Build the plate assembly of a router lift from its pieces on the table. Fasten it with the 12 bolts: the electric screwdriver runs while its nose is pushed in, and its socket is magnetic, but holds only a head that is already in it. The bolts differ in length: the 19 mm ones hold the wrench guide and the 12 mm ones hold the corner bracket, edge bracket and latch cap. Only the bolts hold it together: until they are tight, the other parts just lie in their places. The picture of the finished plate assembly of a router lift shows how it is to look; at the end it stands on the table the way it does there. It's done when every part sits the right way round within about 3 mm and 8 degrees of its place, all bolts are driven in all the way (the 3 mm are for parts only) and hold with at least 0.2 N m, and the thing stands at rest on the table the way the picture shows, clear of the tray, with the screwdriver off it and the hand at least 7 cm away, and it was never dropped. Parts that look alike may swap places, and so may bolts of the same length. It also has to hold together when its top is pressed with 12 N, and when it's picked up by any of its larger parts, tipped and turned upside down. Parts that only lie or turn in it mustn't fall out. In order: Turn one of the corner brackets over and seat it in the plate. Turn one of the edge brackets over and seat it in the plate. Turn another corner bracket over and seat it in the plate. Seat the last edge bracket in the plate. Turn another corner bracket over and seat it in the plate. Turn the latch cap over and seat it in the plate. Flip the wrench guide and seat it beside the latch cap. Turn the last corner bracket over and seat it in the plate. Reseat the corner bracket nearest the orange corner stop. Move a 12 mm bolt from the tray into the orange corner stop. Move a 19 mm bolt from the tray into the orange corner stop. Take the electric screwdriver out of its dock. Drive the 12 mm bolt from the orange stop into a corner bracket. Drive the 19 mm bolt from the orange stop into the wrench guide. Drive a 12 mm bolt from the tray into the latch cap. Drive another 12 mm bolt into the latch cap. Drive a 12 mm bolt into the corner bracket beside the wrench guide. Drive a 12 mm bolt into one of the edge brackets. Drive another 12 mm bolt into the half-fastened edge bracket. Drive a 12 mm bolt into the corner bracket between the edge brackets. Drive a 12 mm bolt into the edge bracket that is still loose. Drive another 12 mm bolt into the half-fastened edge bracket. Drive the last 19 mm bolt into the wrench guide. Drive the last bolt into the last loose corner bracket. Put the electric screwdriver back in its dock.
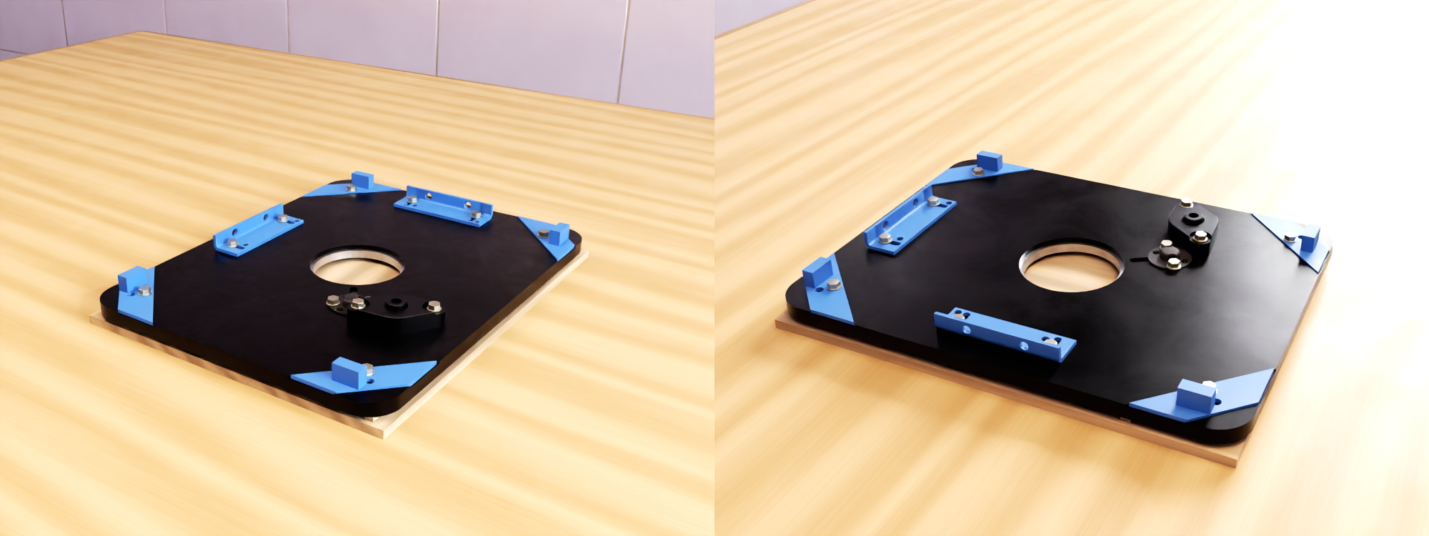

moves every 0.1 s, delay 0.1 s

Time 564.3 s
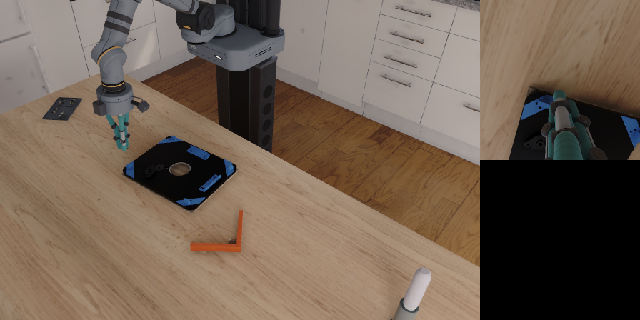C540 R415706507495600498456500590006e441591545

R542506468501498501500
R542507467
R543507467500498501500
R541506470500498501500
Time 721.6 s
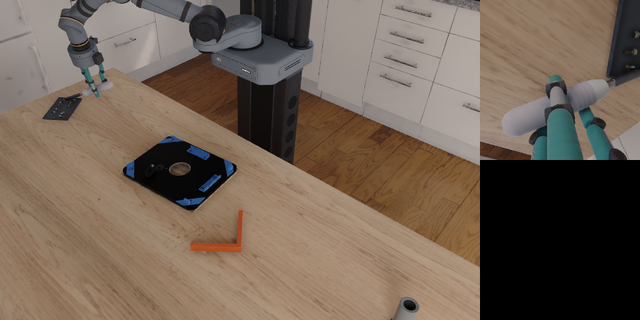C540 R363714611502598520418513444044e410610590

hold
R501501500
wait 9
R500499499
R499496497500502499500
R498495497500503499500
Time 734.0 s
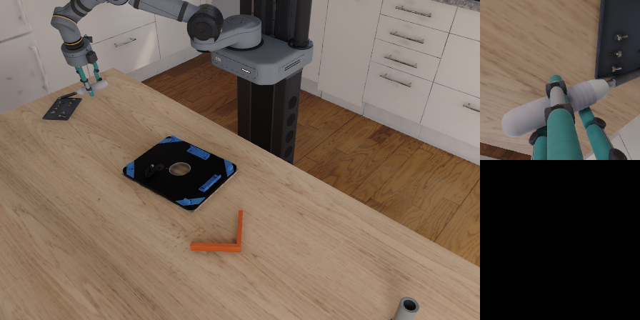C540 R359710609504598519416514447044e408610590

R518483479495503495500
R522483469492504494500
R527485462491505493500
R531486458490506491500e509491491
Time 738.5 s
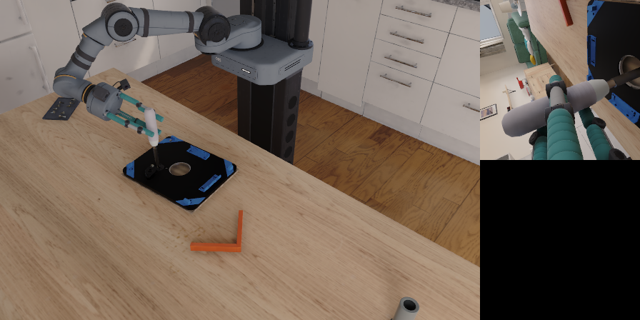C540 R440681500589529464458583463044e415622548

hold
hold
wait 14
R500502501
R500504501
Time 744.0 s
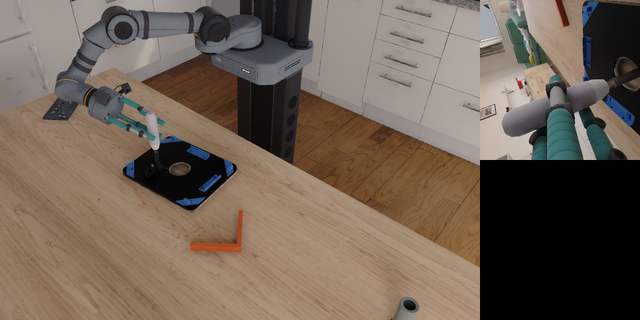C540 R441685500589529464458583463044e415624548

R500500500
hold
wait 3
R500501500
R499504500
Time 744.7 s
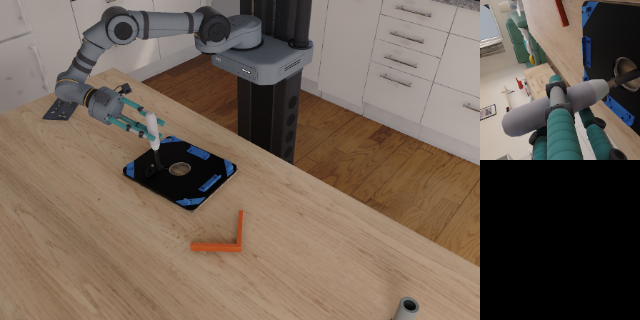C540 R441685500589529464458583463044e415625548

R499506500
R500507501
R500506500
R500505500
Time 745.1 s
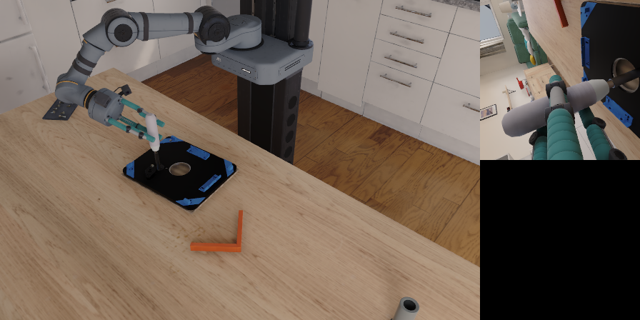C540 R440686500589529464458583463044e414626548

hold
R500505500
R500506500
hold
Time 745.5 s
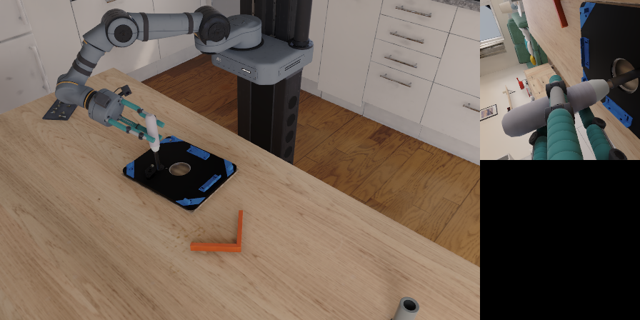C540 R440686500589528464459583464044e414627548

hold
hold
hold
R501506500
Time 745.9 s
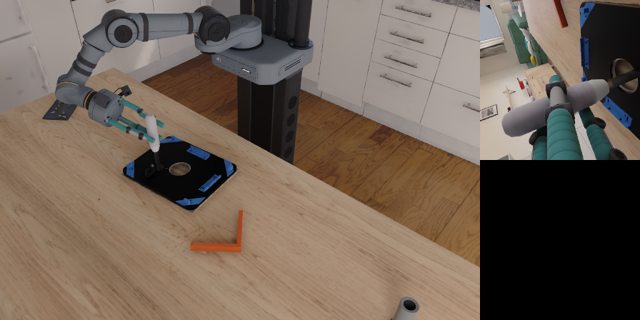C540 R440687500589528464459583464044e414627548

hold
hold
R500506500
hold
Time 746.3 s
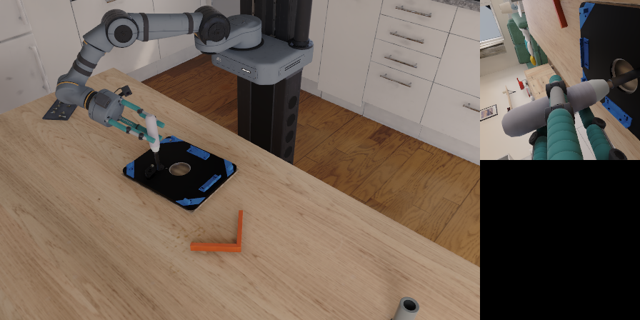C540 R440687500589528464458583464044e414627548

hold
hold
R501506500
hold
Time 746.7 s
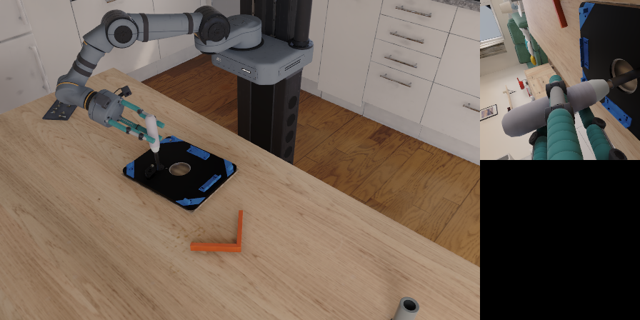C540 R440687500589528464459583464044e414627548

hold
R500506500
hold
hold
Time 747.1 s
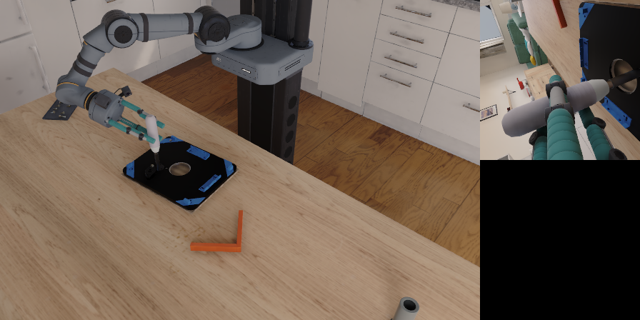C540 R440687500589528464459583464044e414628548

R501506500
hold
R501506500
R500506500
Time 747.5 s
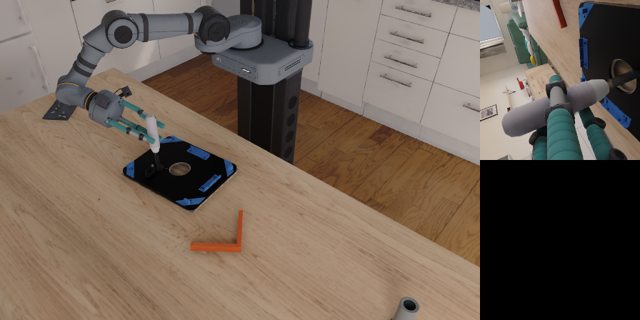C540 R440687500589528464458583464044e414627548

hold
R500507500
hold
R501506500
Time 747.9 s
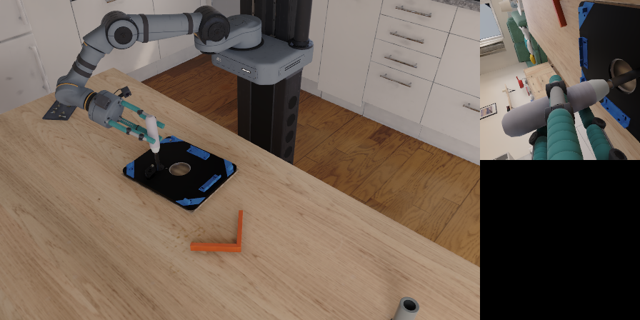C540 R440687500589528464459583463044e414628548

R501507500
hold
hold
hold
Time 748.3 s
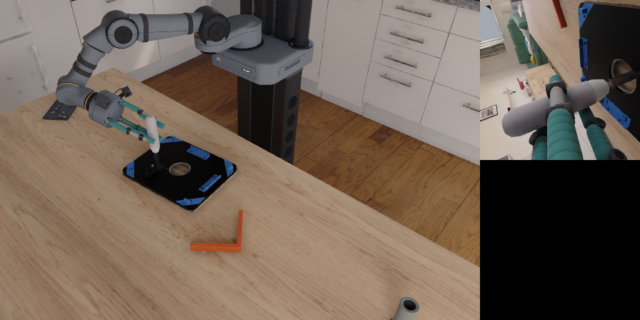C540 R440687501589528464459583463044e414628548

hold
hold
Re487496508
hold
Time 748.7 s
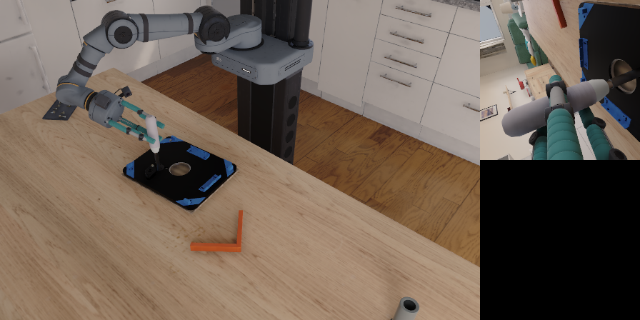C540 R440687500589528464459583464044e412627548

hold
hold
hold
hold
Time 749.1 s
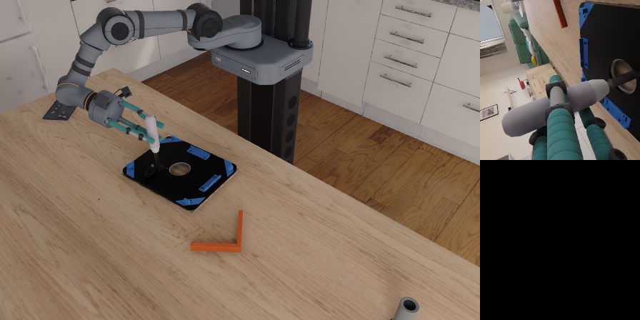C540 R440687500589528464458583464044e411626550

hold
hold
hold
hold
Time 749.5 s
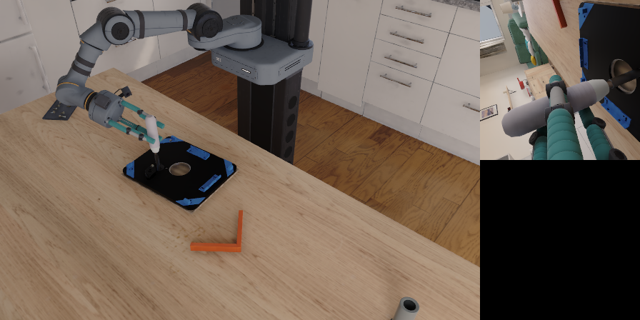C540 R440687500589528464459583463044e411626550

hold
hold
hold
hold
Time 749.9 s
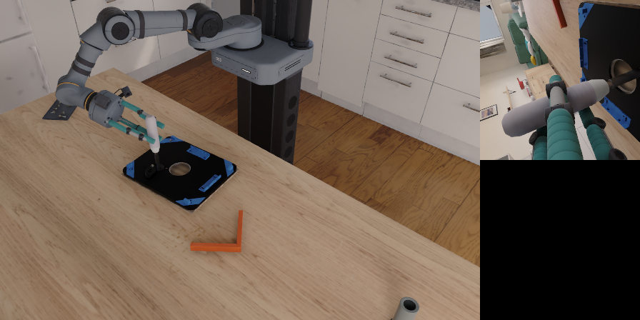C540 R440687501589528464459583463044e411626550

hold
hold
hold
hold
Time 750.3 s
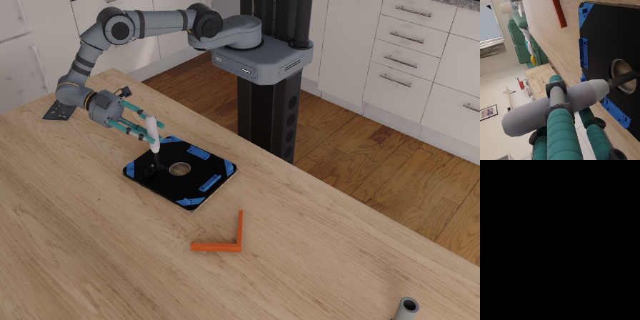C540 R440687501589528464459583463044e411626550

hold
hold
hold
hold
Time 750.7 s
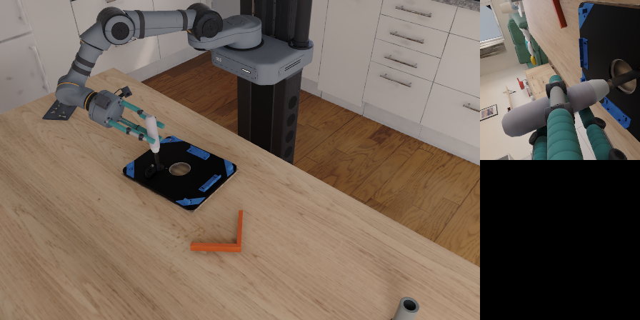C540 R440687501589528464459583463044e411626550

hold
hold
hold
hold
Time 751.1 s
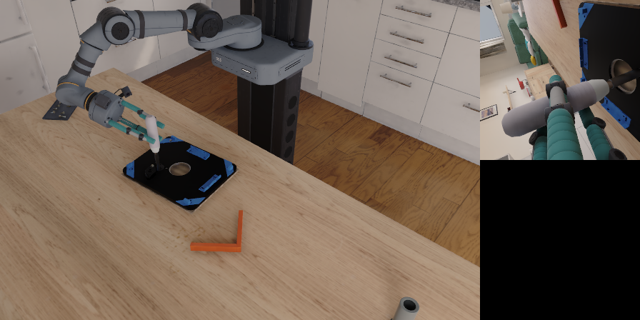C540 R440687501589528464459583463044e411626550

hold
hold
hold
hold
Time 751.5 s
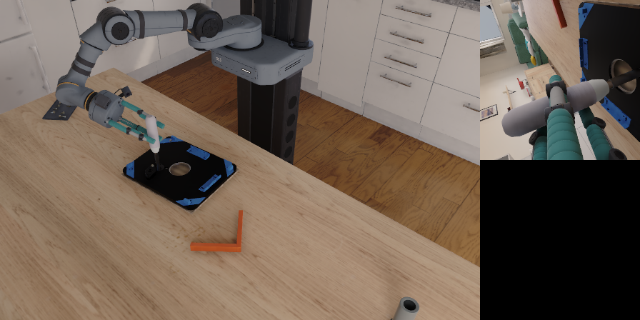C540 R440687501589528464459583463044e411626550

hold
hold
hold
hold
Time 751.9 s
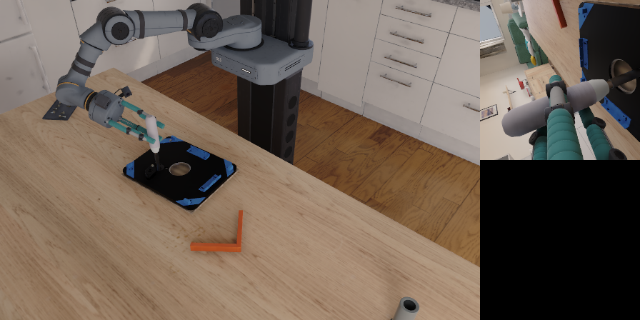C540 R440687501589528464459583463044e411626550

hold
hold
hold
hold
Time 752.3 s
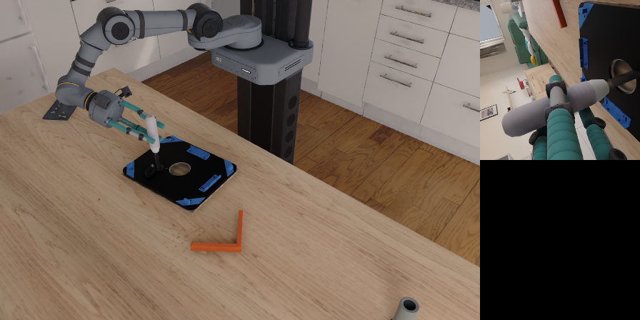C540 R440687501589528464459583463044e411626550

hold
hold
hold
hold
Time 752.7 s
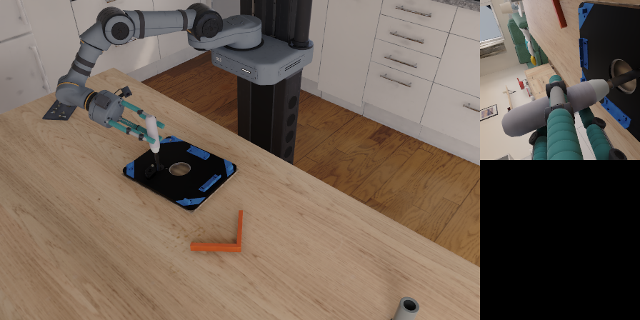C540 R440687501589528464459583463044e411626550

hold
hold
hold
hold
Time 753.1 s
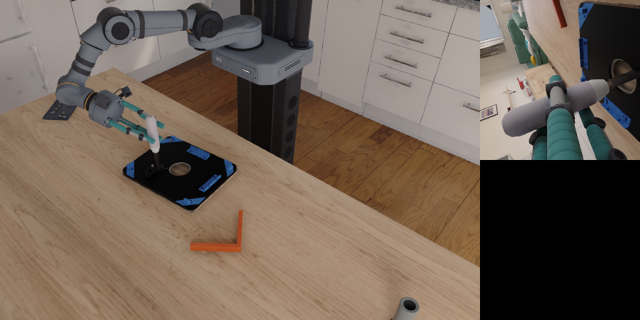C540 R440687501589528464459583463044e411626550

hold
hold
hold
hold
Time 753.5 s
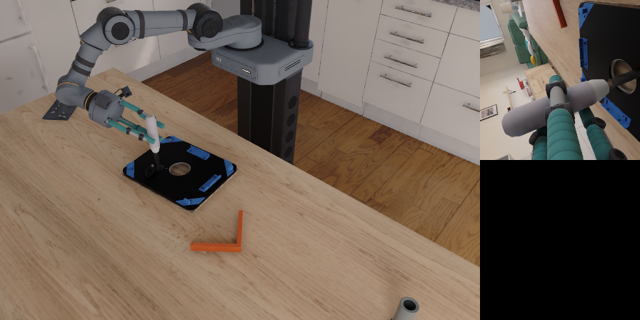C540 R440687501589528464459583463044e411626550

hold
hold
hold
hold
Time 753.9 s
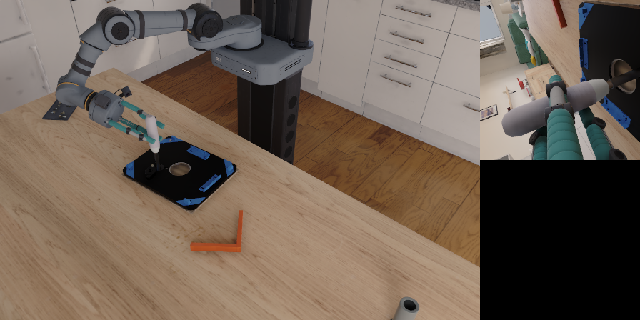C540 R440687501589528464459583463044e411626550

hold
hold
hold
hold
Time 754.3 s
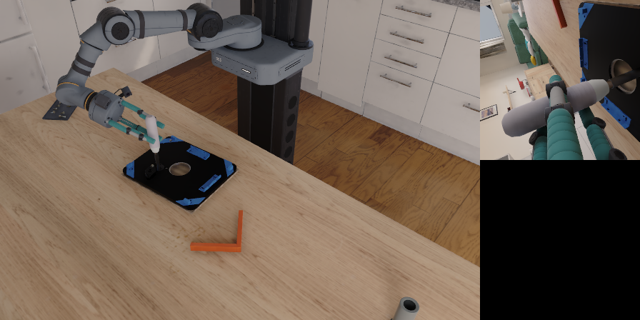C540 R440687501589528464459583463044e411626550

hold
hold
hold
hold
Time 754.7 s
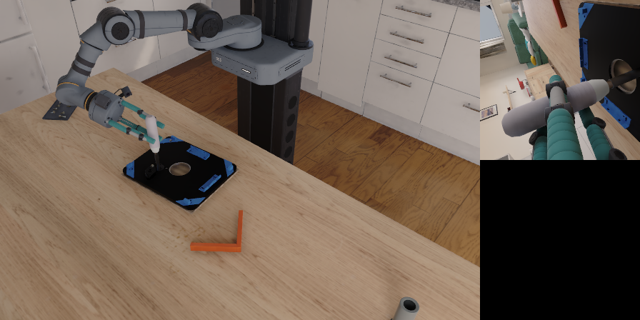C540 R440687501589528464459583463044e411626550

hold
hold
hold
hold
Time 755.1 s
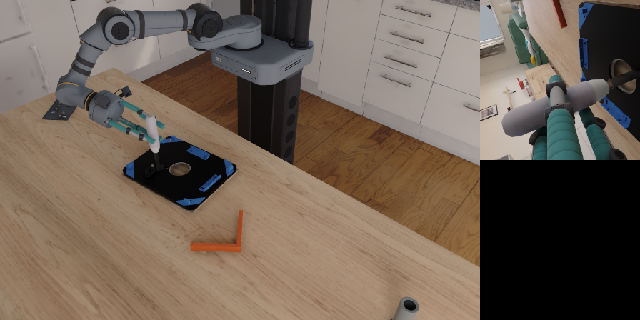C540 R440687501589528464459583463044e411626550

hold
hold
hold
hold
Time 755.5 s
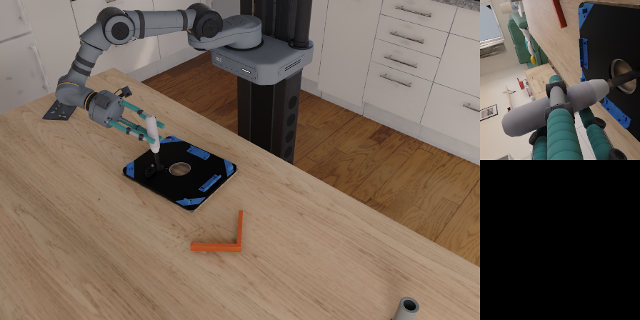C540 R440687501589528464459583463044e411626550

hold
hold
hold
hold
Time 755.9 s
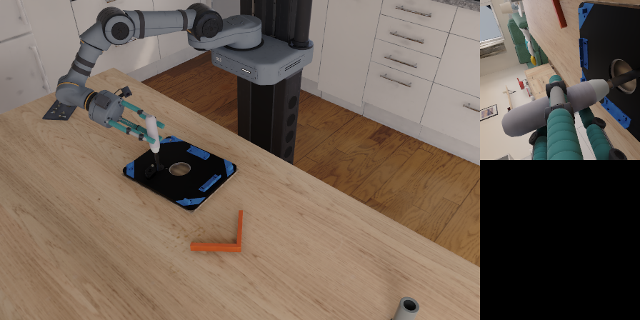C540 R440687500589528464459583463044e411626550

hold
hold
hold
hold
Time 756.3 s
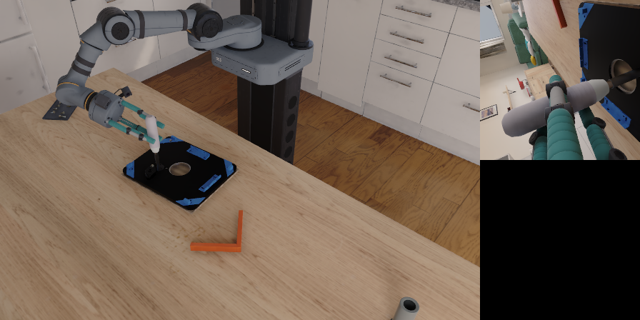C540 R440687500589528464459583463044e411626550

hold
hold
hold
hold
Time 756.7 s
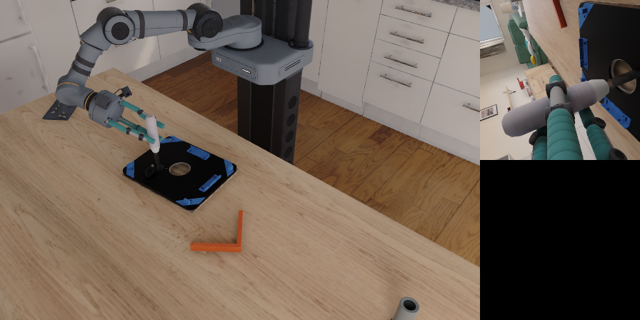C540 R440687500589528464459583463044e411626550

hold
hold
hold
hold
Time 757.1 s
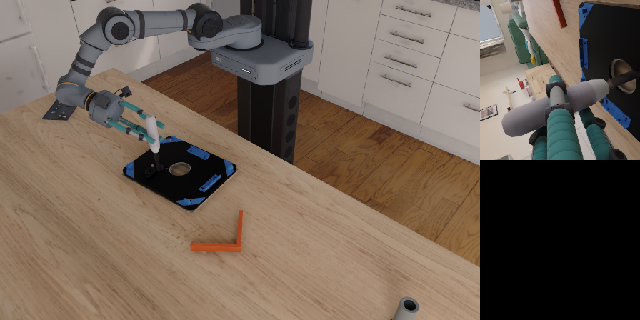C540 R440687500589528464459583463044e411626550

hold
hold
hold
hold
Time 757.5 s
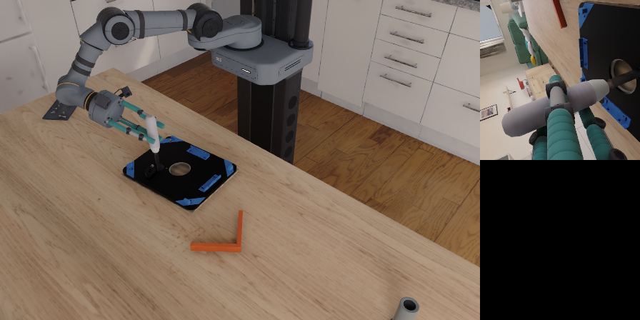C540 R440687500589528464459583463044e411626550

hold
hold
hold
hold
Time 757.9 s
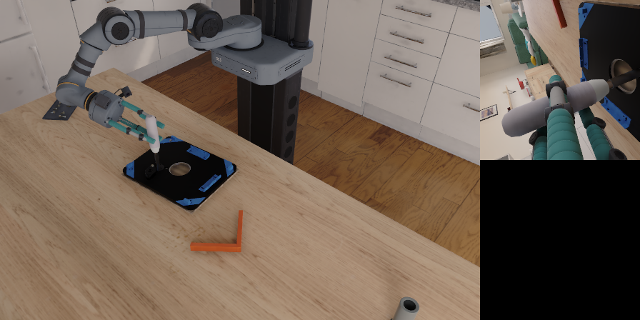C540 R440687500589528464459583463044e411626550

hold
hold
hold
hold
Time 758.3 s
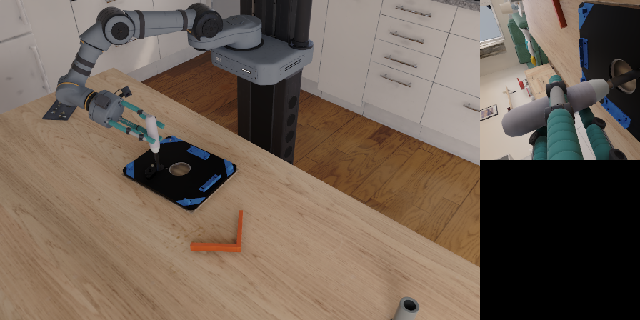C540 R440687500589528464459583463044e411626550

hold
hold
hold
hold
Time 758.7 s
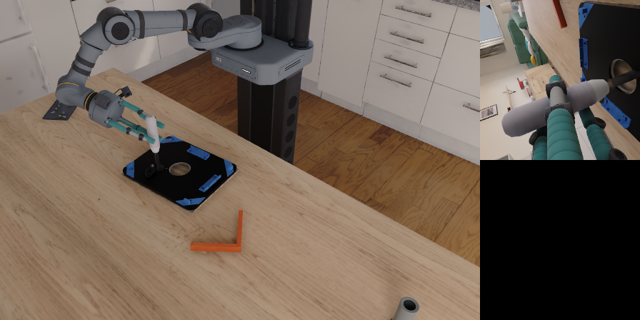C540 R440687500589528464459583463044e411626550

hold
hold
hold
hold
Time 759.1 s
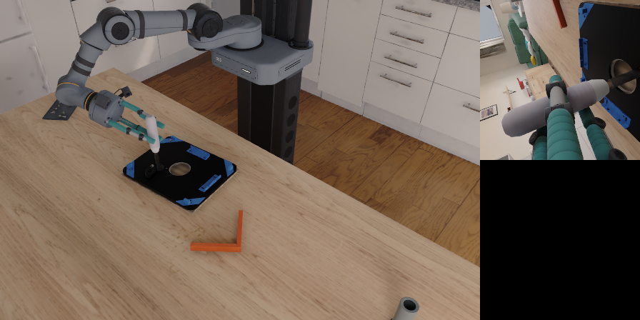C540 R440687500589528464459583463044e411626550

hold
hold
hold
hold
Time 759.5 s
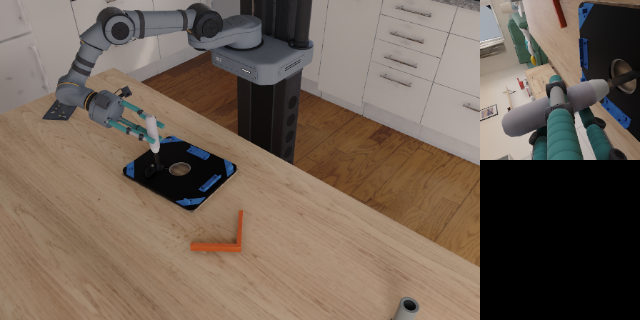C540 R440687500589528464459583463044e411626550

hold
hold
hold
hold
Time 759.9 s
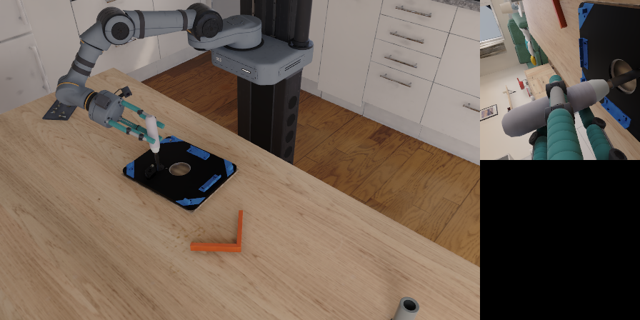C540 R440687500589528464459583463044e411626550

hold
hold
hold
hold
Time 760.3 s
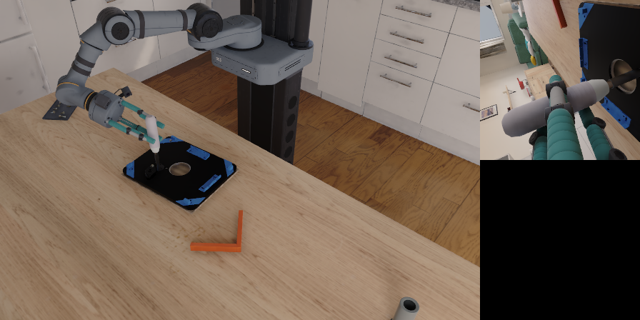C540 R440687500589528464459583463044e411626550

hold
hold
hold
hold
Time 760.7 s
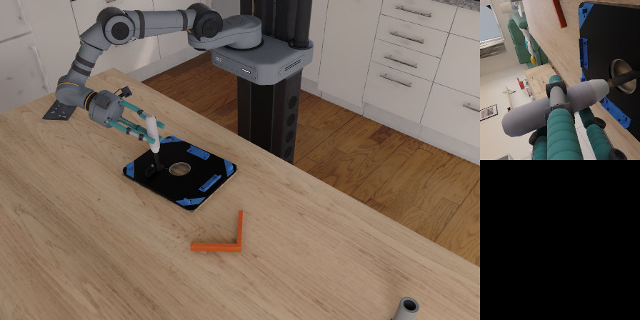C540 R440687500589528464459583463044e411626550

hold
hold
hold
hold
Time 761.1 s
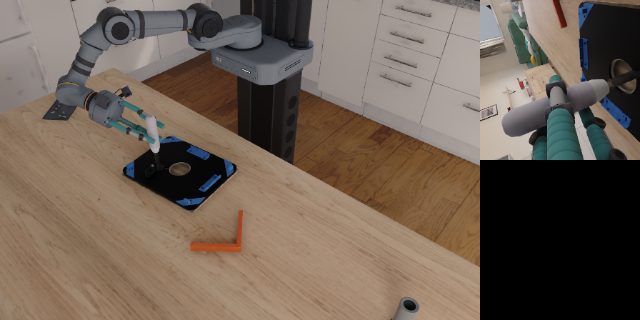C540 R440687500589528464459583463044e411626550

hold
hold
hold
hold
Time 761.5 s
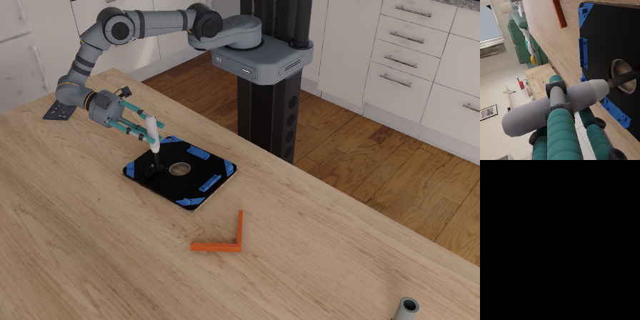C540 R440687500589528464459583463044e411626550

hold
hold
hold
hold
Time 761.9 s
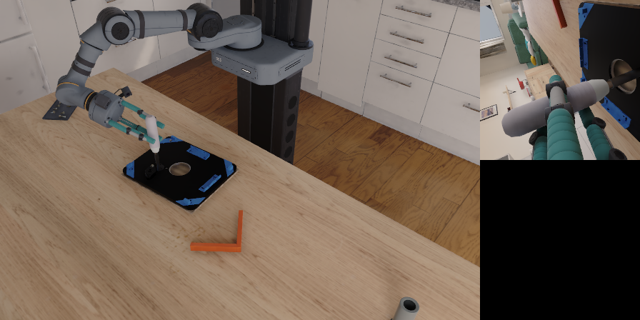C540 R440687500589528464459583463044e411626550

hold
hold
hold
hold
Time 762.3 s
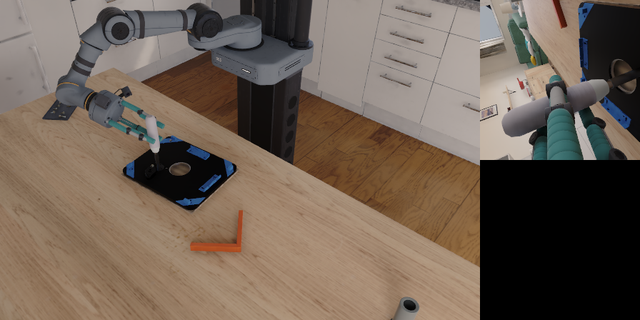C540 R440687500589528464459583463044e411626550

hold
R501505500
R501504500
R500499500
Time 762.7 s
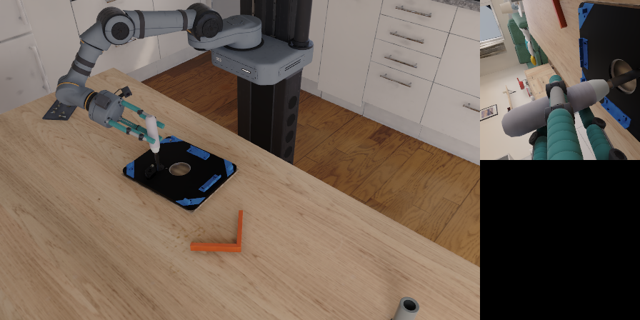C540 R440687500589528464458583463044e411626550

R500494500
R498487503500500502500
R494477506500500503500
R489470514500500506500
